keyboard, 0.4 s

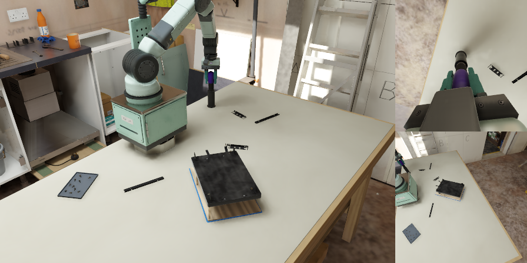R 50 689 1739, 0 100 0, 99 0 -11, 35. Camera 838, -2 50 87, 100 3 0

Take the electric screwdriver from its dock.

> r28 x10
